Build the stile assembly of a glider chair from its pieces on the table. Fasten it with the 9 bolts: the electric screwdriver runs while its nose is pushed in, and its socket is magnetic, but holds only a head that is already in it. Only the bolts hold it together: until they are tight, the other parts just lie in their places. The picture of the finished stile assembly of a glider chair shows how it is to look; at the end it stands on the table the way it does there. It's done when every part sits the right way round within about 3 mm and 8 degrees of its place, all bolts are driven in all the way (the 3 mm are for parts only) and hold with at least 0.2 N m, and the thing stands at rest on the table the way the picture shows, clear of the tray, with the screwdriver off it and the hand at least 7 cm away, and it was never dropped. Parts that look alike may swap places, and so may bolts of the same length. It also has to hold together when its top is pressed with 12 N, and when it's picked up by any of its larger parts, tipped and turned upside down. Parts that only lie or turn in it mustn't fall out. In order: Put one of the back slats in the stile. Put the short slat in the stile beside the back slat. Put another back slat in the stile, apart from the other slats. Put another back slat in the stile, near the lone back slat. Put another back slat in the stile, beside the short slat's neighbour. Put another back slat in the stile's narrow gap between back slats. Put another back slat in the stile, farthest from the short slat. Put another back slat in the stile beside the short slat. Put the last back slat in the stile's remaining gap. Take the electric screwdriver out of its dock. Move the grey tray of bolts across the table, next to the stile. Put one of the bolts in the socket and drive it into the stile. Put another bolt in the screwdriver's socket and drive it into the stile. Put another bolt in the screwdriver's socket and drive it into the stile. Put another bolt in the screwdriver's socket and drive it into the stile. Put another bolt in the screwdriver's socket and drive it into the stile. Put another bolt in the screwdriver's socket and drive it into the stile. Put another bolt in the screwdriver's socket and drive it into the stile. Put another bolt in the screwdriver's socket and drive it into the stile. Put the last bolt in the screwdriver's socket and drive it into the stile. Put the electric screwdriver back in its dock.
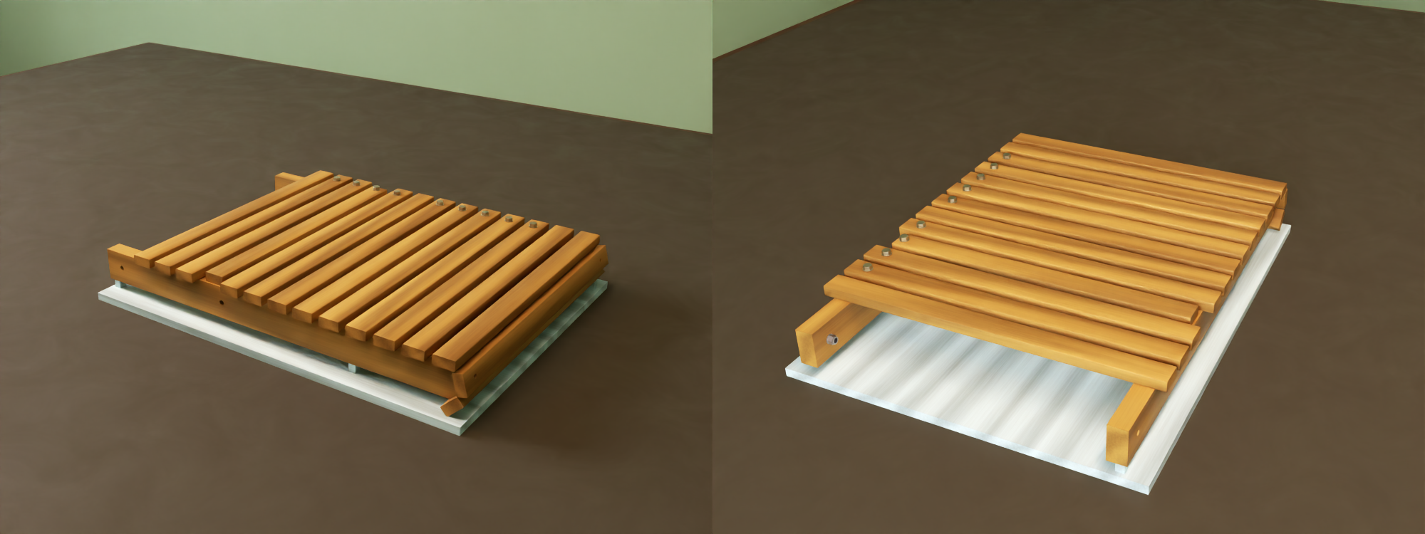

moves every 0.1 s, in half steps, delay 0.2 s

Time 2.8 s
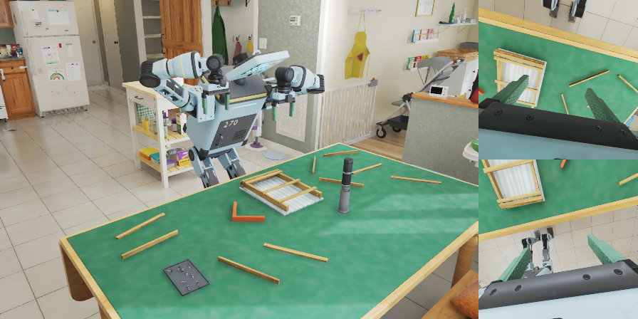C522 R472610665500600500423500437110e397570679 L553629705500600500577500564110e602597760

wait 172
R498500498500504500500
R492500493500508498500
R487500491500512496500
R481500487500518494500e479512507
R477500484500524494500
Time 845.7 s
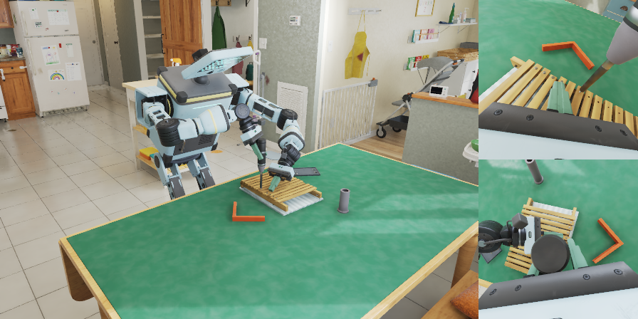C522 R524651627546586478456501410036e427618615 L533689622452553430417500556000e562640735

hold
hold
R498500502
hold
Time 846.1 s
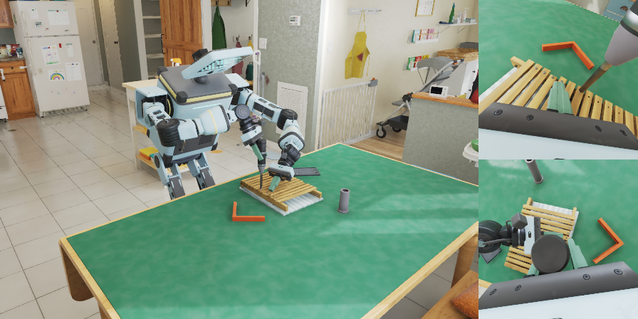C522 R524652627546586478456501410036e427619615 L533689622452553430417500556000e562640735

R500498500
hold
hold
hold
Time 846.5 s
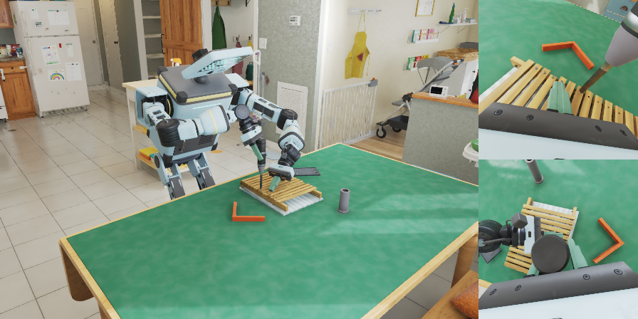C522 R524652627546586478456501410036e427619615 L532689622452553430417500556000e562640735

hold
hold
hold
Re496474496
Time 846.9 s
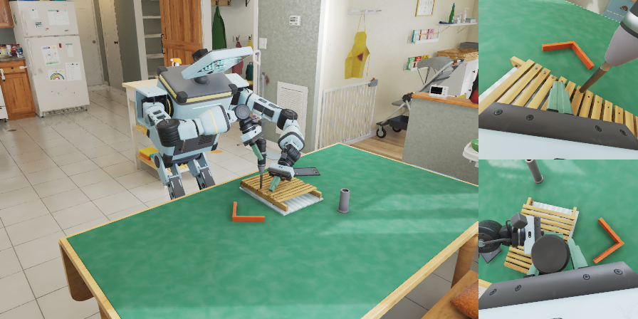C522 R524652627546586478456501410036e427619615 L532689622452553430417500556000e562640735

R500500500
R498500498 L500502500
R500498498
hold
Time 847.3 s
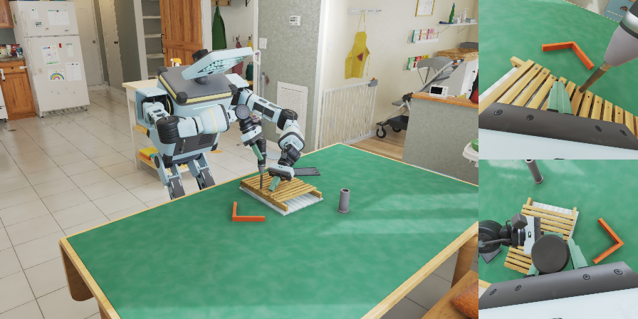C522 R524652627546586478456501410036e427616615 L532689622452553430417500556000e562640735

R500500500
hold
R500500502
R498500504
